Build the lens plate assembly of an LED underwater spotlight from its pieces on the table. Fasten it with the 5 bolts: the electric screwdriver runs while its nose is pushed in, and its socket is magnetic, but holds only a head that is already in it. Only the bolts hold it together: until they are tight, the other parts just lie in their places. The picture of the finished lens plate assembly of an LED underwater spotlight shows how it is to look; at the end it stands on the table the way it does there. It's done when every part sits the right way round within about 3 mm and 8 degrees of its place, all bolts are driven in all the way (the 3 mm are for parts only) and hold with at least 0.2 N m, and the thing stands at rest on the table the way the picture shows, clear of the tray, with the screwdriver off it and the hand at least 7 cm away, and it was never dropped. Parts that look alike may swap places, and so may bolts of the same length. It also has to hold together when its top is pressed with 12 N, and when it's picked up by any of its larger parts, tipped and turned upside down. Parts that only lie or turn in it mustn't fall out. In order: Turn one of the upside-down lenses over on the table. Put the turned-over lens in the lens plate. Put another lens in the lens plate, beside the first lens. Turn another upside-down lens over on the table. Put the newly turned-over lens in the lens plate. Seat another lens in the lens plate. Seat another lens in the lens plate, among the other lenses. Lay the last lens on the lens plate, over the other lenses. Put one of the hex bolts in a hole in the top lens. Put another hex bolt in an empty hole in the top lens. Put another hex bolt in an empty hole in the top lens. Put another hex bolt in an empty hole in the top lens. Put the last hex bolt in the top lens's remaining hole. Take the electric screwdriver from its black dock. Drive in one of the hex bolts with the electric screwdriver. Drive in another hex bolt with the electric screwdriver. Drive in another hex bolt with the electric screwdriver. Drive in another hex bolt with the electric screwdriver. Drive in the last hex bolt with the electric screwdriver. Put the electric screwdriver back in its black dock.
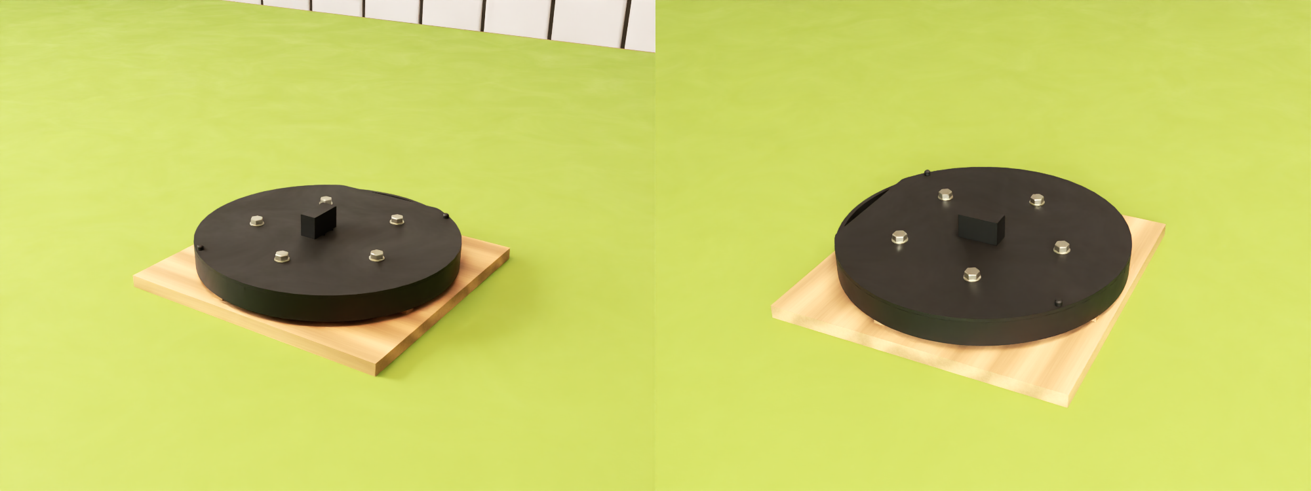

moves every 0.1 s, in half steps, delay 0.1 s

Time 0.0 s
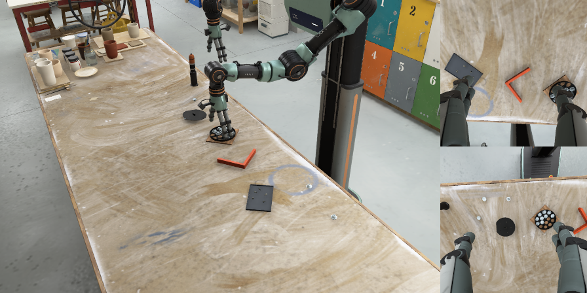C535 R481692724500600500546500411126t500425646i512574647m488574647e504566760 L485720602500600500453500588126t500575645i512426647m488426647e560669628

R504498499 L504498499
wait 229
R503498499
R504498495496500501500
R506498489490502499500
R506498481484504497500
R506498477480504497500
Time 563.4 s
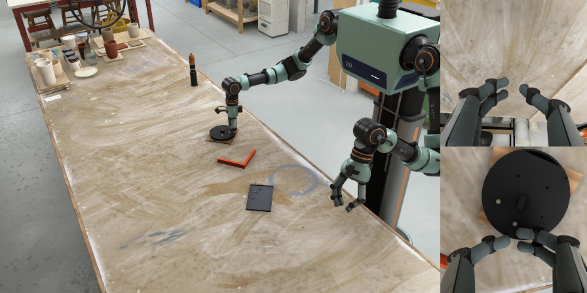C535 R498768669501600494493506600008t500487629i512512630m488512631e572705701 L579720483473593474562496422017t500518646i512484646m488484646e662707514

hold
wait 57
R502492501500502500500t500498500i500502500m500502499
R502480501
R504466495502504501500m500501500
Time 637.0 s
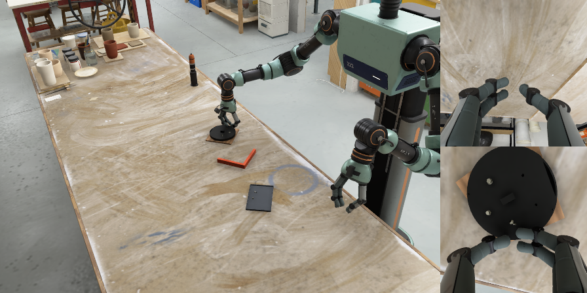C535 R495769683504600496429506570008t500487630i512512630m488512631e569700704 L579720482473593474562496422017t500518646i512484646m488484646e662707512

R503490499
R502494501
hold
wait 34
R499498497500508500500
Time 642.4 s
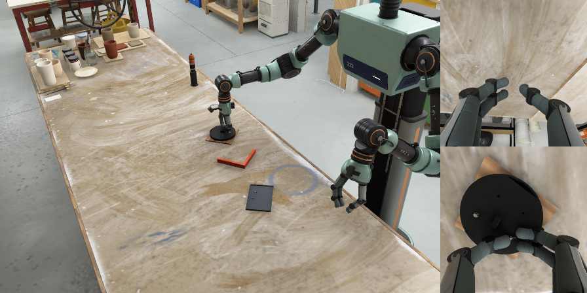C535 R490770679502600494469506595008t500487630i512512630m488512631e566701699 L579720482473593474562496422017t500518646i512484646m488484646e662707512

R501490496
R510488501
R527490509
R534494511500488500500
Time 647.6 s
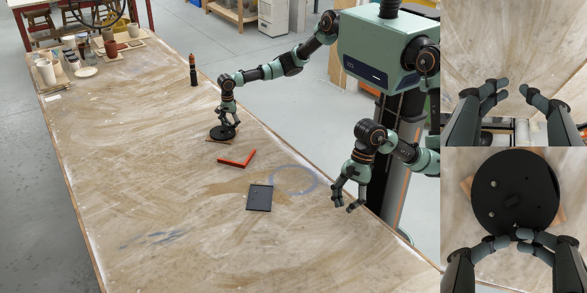C535 R495770682504600496428506569008t500487630i512512630m488512631e569700703 L579720482473593474562496422017t500518646i512484646m488484646e662707512

R502502501
hold
R502500501
hold
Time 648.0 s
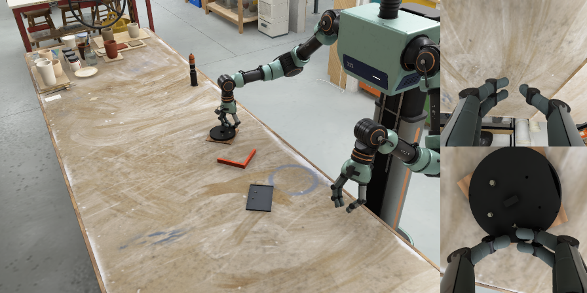C535 R495770682504600496428506569008t500487630i512512630m488512631e569700703 L579720482473593474562496422017t500518646i512484646m488484646e662707512

hold
R502500501
hold
hold
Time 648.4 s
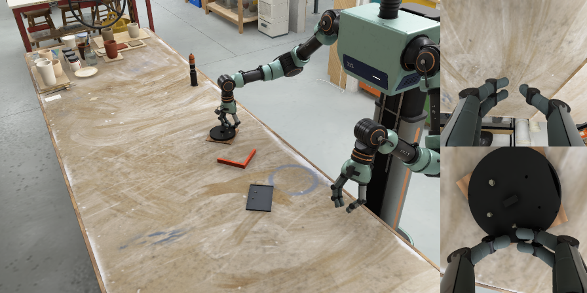C535 R495771682504600496428506569008t500487630i512512630m488512631e569700703 L579720482473593474562496422017t500518646i512484646m488484646e662707512

hold
hold
hold
R502498501
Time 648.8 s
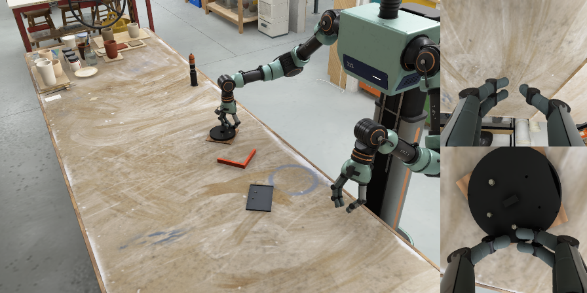C535 R495771682504600496428505569008t500487630i512512630m488512631e569700703 L579720482473593474562496422017t500518646i512484646m488484646e662707512

hold
R501498503
hold
hold
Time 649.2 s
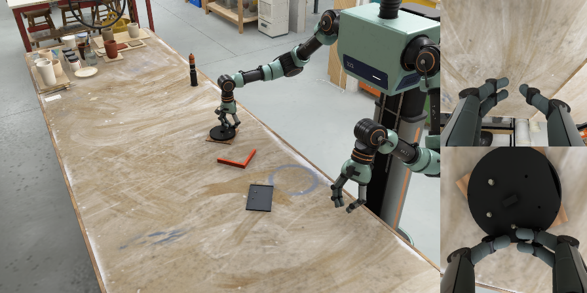C535 R495771682504600496428506569008t500487630i512512630m488512631e569700703 L579720482473593474562496422017t500518646i512484646m488484646e662707512

hold
hold
hold
hold
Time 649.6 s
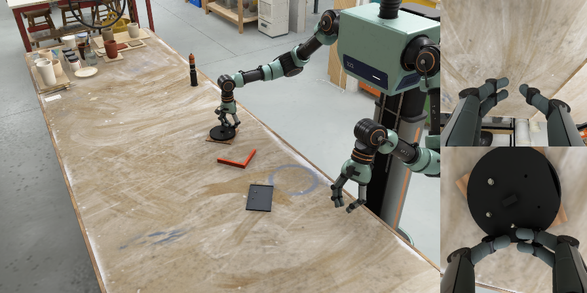C535 R495771682504600496428506569008t500487630i512512630m488512631e569700703 L579720482473593474562496422017t500518646i512484646m488484646e662707512

hold
hold
hold
R503498503
R501496503
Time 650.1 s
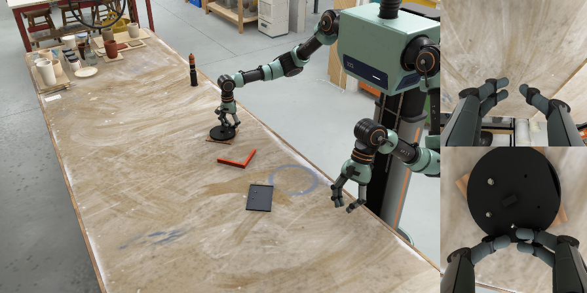C535 R495771682504600496428506569008t500487630i512512630m488512631e569700703 L579720482473593474562496422017t500518646i512484646m488484646e662707512

R501494504
R501492504
R501490504
R502488501
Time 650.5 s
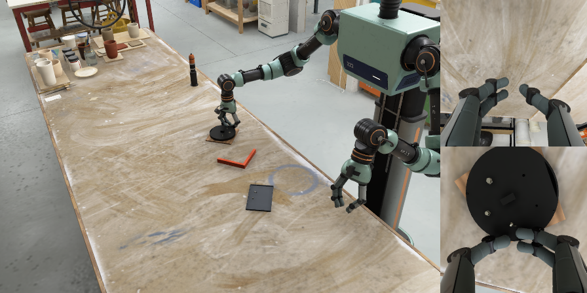C535 R494770683504600496428505569008t500487630i512512630m488512631e569700703 L579720482473593474562496422017t500518646i512484646m488484646e662707512

R503488499
R503490499
R502492501
hold
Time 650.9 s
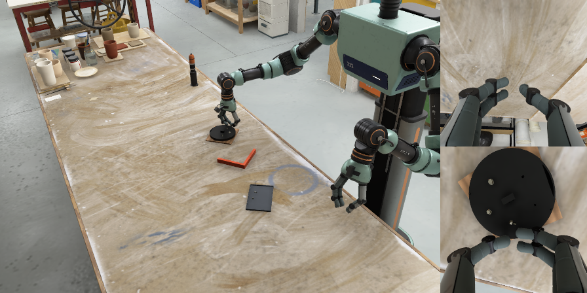C535 R494768683504600496428505569008t500487630i512512630m488512631e569699704 L579720482473593474562496422017t500518646i512484646m488484646e662707512

hold
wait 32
R502498501500498500500
R501498498500488500500
R501498496500478500500
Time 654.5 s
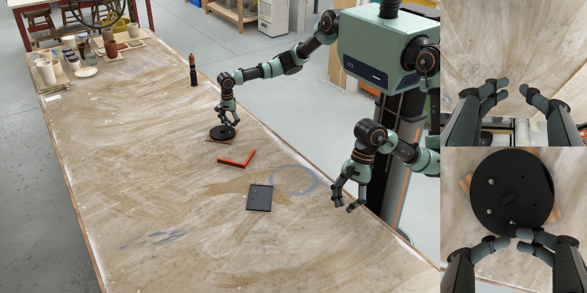C535 R494768683504600496427506568008t500487630i512512630m488512631e569699705 L579720482473593474562496422017t500518646i512484646m488484646e662707512

R501502496500472500500
R501506498500474500500
R501508498500478500500
R501506498
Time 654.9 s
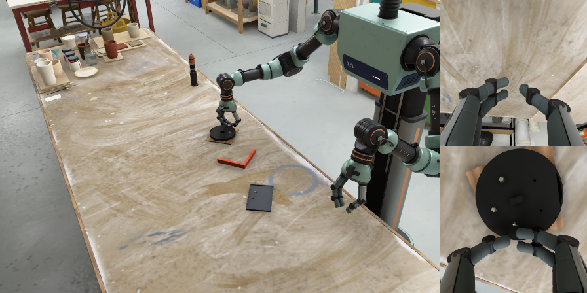C535 R494769683505600497416506554008t500487630i512512630m488512631e568700703 L579720482473593474562496422017t500518646i512484646m488484646e662707512

R502504501
R502502501
hold
R502500501
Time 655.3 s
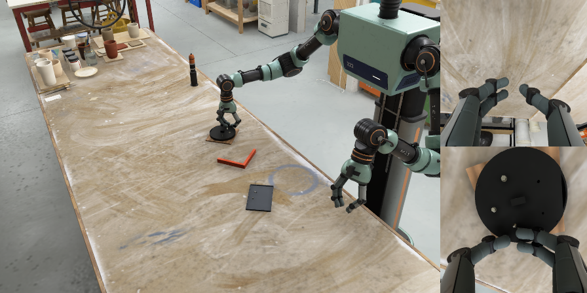C535 R494770683505600497414506551008t500487630i512512630m488512631e568700702 L579720482473593474562496422017t500518646i512484646m488484646e662707512

R502500501
hold
hold
R502500501
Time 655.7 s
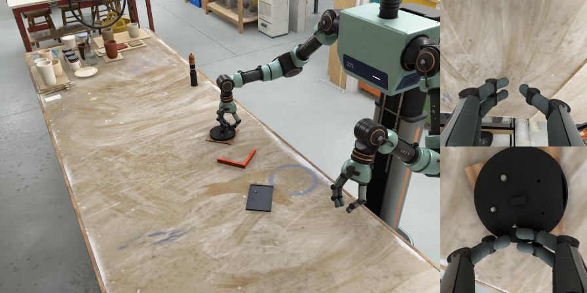C535 R494770683505600497414506551008t500487630i512512630m488512631e568700702 L579720482473593474562496422017t500518646i512484646m488484646e662707512

hold
hold
hold
Ri500501501
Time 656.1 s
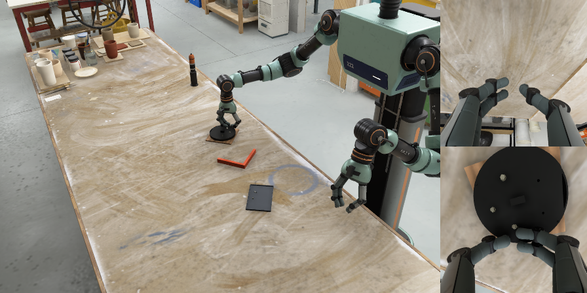C535 R494771683505600497414506551008t500487630i512511630m488512631e568700702 L579720482473593474562496422017t500518646i512484646m488484646e662707512

hold
hold
hold
hold
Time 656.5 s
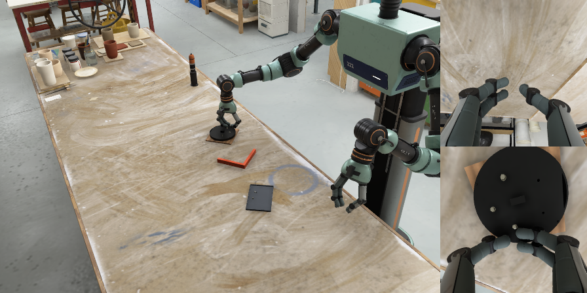C535 R494771683505600497414506551008t500487630i512512630m488512631e568700702 L579720482473593474562496422017t500518646i512484646m488484646e662707512

hold
R502500501i500501501
hold
hold
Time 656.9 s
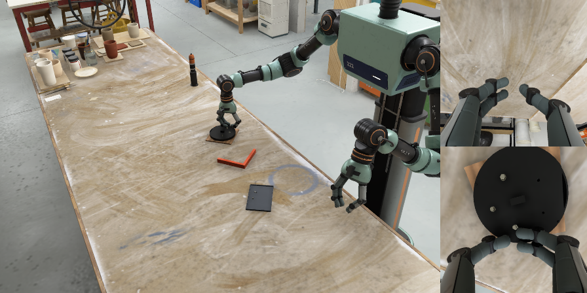C535 R494771683505600497414506551008t500487630i512512630m488512630e568700702 L579720482473593474562496422017t500518646i512484646m488484646e662707512

hold
R502498501
hold
hold
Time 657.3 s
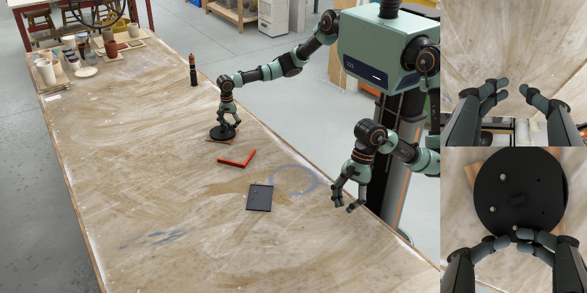C535 R494771683505600497414506551008t500487630i512512631m488512631e568700702 L579720482473593474562496422017t500518646i512484646m488484646e662707512

R501498503
hold
R501496503i500501501
R501494504
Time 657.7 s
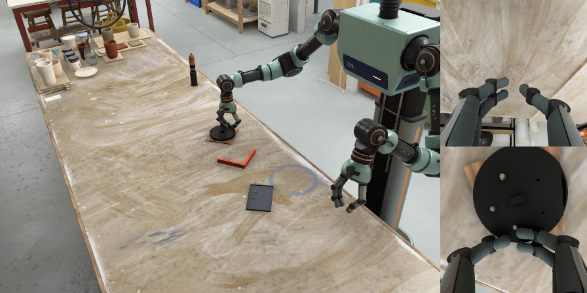C535 R494771683505600497414506551008t500487630i512512631m488512631e568700702 L579720482473593474562496422017t500518646i512484646m488484646e662707512

R503492505
R503490503i500500499
R502488501
R501486498
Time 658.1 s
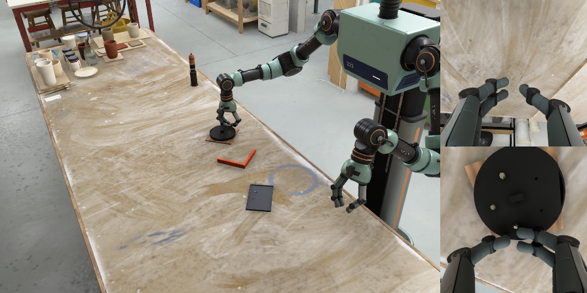C535 R494769684505600497414506551008t500487630i512512631m488512631e568700703 L579720482473593474562496422017t500518646i512484646m488484646e662707512

R501488498
hold
R502496501
hold
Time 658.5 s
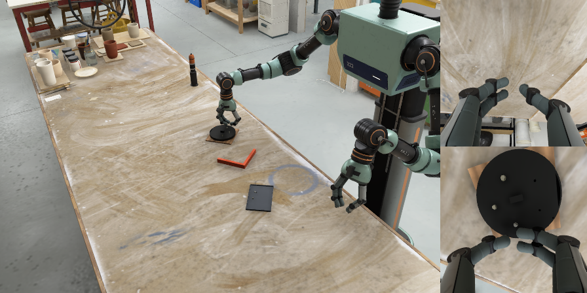C535 R494768684505600497414506551008t500487630i512512630m488512631e568699703 L579720482473593474562496422017t500518646i512484646m488484646e662707512

hold
hold
hold
hold
hold
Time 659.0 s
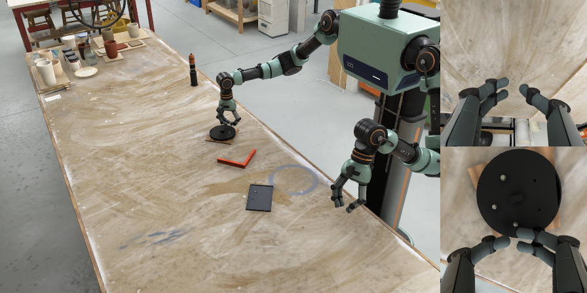C535 R494768684505600497414506551008t500487630i512512630m488512631e568699704 L579720482473593474562496422017t500518646i512484646m488484646e662707512

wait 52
R502492501500498500500t500498500i500502500m500502500
R502482501
R502468494500498500500
R503456484499496502500
R503454465501496503500
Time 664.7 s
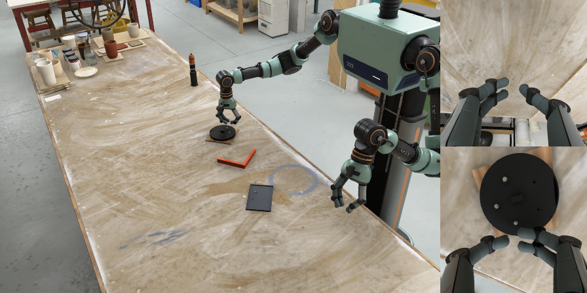C535 R494765683505600497414506550012t500485630i512514630m488513631e568698705 L579720482473593474562496422017t500518646i512484646m488484646e662707512

R504460444501494503500
R504472419
R504486404502494501500
R504496394502494501500
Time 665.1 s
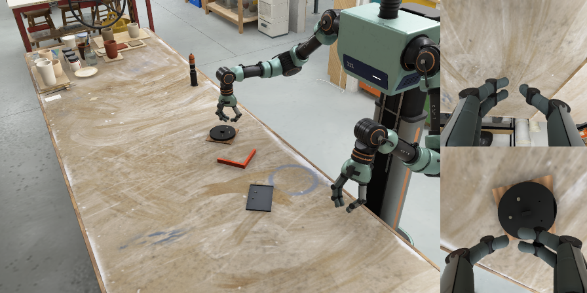C535 R494757673503600498412504547012t500485630i512514630m488514631e567700701 L579720482473593474562496422017t500518646i512484646m488484646e662707513

R505498396501494503500
R505498394499494502500
R507498391499494502500
R507500391501494503500
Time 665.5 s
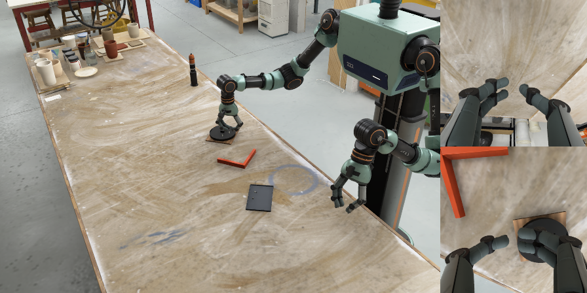C535 R495757651502600499410503543012t500485630i512514630m488514631e567708682 L579720482473593474562496422017t500518646i512484646m488484646e662707512

R507500395502494501500
R507500395500494500500
R506500392499494502500
R505500401
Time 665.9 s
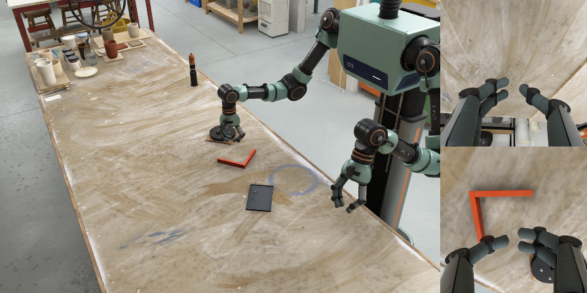C535 R496757628502600499408502540012t500485630i512514630m488514631e567710661 L579720482473593474562496422017t500518646i512484646m488484646e662707512

R504500413501496503500
R503498434501496503500
R503496453
R504496476
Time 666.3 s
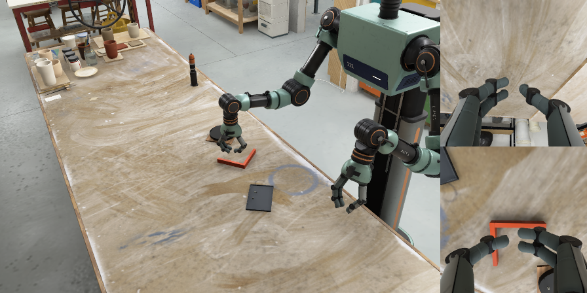C535 R496757610501600500407501537012t500485630i512514630m488514631e567708646 L579720482473593474562496422017t500518646i512484646m488484646e662707512

hold
hold
hold
hold
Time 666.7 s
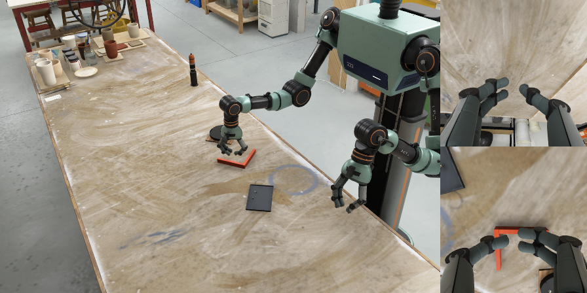C535 R497757606500600500407500536012t500485630i512514630m488514631e567707643 L579720482473593474562496422017t500518646i512484646m488484646e662707512

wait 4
B500502500
B500511500
B499526500
B498542500
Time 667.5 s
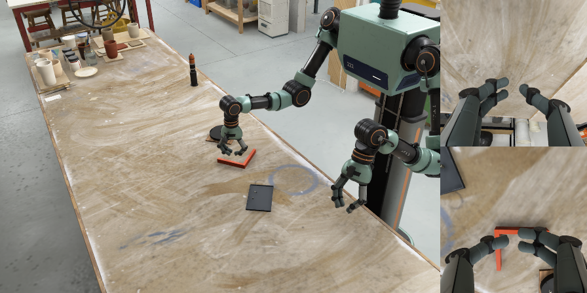C535 R497757606500600500407501536012t500485630i512514630m488514631e568707642 L580720482473593474562496422017t500518646i512484646m488484646e663707511

B497554500
B498560500
B498561500
B498558500
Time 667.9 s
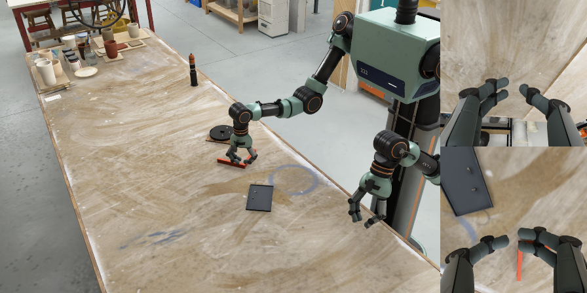C535 R508757587500600500407500536012t500485630i512514630m488514631e578707624 L591720463473593474562496422017t500518646i512484646m488484646e673706493

B498550500
R497500508 B498539500
B499524500
hold
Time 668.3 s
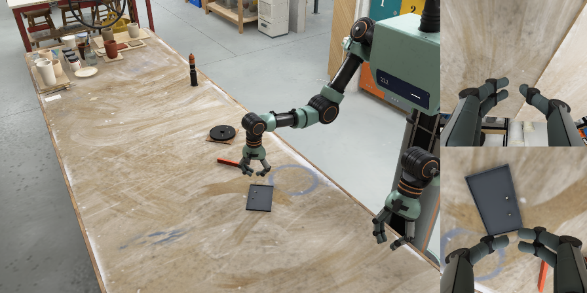C535 R518757569500600500407500536012t500485630i512514630m488514631e588707606 L601720444473593475562497422017t500518646i512484646m488484646e683707475

hold
hold
hold
hold
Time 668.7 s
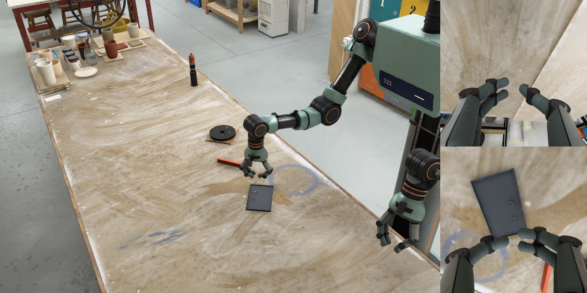C535 R519757568500600500407500536012t500485630i512514630m488514631e589707604 L601720443473593474562496422017t500518646i512484646m488484646e684707473

hold
hold
hold
hold
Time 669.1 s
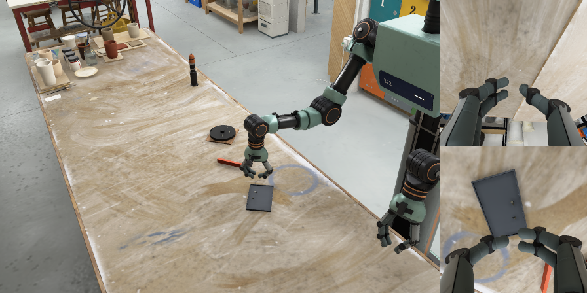C535 R519757567500600500407500536012t500485630i512514630m488514631e589707604 L602720442473593475562497422017t500518646i512484646m488484646e684707473

hold
hold
hold
hold
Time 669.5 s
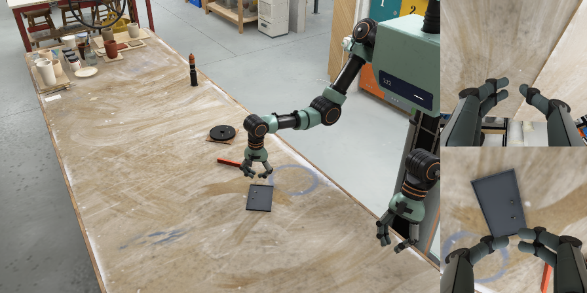C535 R519757567500600500407500536012t500485630i512514630m488514631e589707604 L602720443473593474562496422017t500518646i512484646m488484646e684707473

hold
R501500503
R501510503
R501522504
R501538504
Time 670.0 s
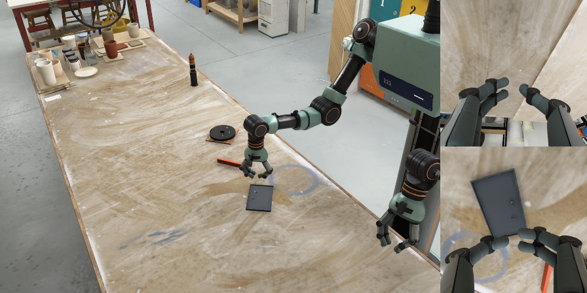C535 R519758567500600500407500536012t500485630i512514630m488514631e589707604 L602720443473593474562496422017t500518646i512484646m488484646e684707473

R501548504
R501552504
R499542504
R499528502
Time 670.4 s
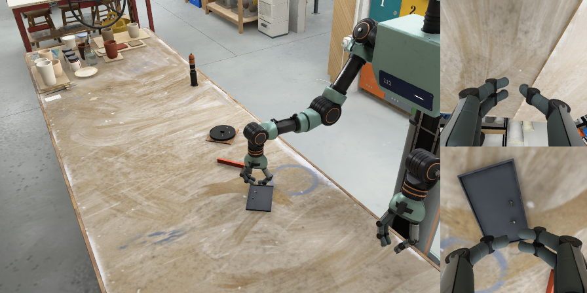C535 R519767568501600500407501536012t500485630i512514630m488514631e589707604 L602720443473593474562496422017t500518646i512484646m488484646e684707473

R499510502
R501502503
hold
hold
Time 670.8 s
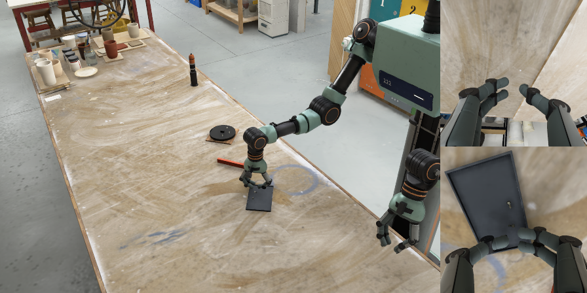C535 R518771568500600500407500536012t500485630i512514630m488514631e589707604 L602720443473593474562496422017t500518646i512484646m488484646e684707473

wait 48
R500500500
R501502496500498500500
R501506496
R503510499
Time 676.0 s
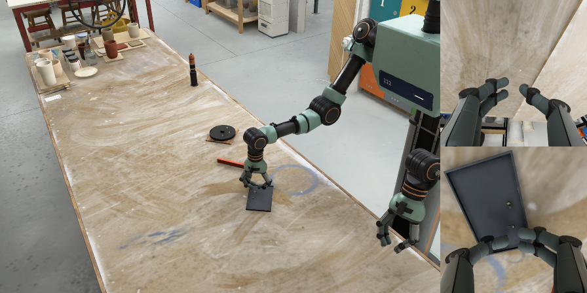C535 R518772567500600500407500536012t500485630i512514630m488514631e589707604 L602720443473593474562496422017t500518646i512484646m488484646e684707473

R504512499
R504512499
R508508501
R511502499
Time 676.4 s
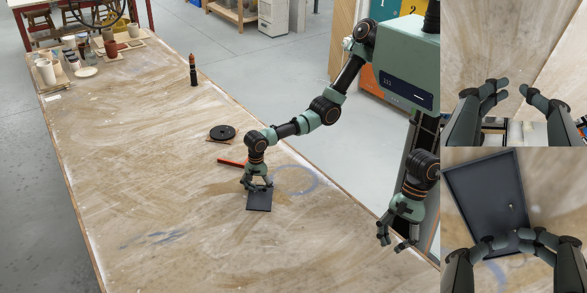C535 R519774567500600500407500536012t500485630i512514630m488514631e589707604 L602720443473593474562496422017t500518646i512484646m488484646e684707473

R514500496
R514498496
R511494497
R509486499
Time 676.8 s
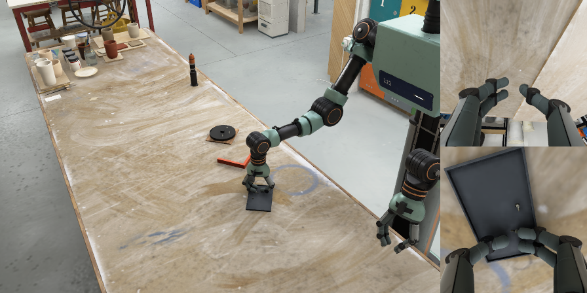C535 R521775566500600500407500536012t500485630i512514630m488514631e591708603 L602720443473593474562496422017t500518646i512484646m488484646e684707473

R505484504
R499482510
R493486515
R490490518
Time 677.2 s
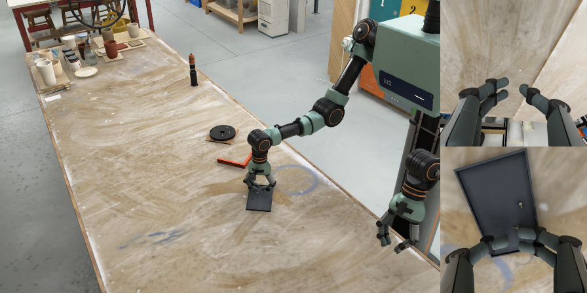C535 R522772566500600500407500536012t500485630i512514630m488514631e592709604 L602720443473593474562496422017t500518646i512484646m488484646e684707473

R493496515
hold
R501498503
hold
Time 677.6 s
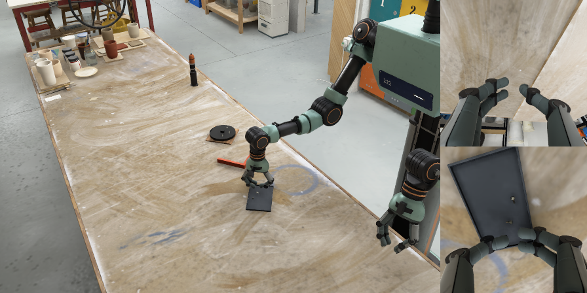C535 R520771569500600500407500536012t500485630i512514630m488514631e591709605 L602720443473593474562496422017t500518646i512484646m488484646e684707473

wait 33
R501496503500506500500
R501494503500514500500
R499490502499528502500
R502488501499542502500
